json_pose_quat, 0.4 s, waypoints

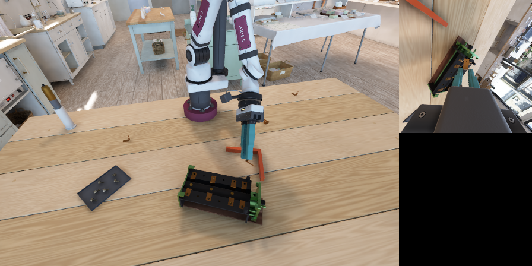R 443 58 144, 68 -23 -69, 73 22 65, 13. Camera 762 -117 539, -74 10 -66, 17 98 -4
{"arm": {"position": [0.443, 0.058, 0.144], "rotation": [0.361, 0.607, 0.692, 0.152], "gripper": 0.013}}

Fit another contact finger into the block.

{"arm": {"position": [0.461, 0.010, 0.140], "rotation": [0.468, 0.385, 0.795, 0.024], "gripper": 0.009}}
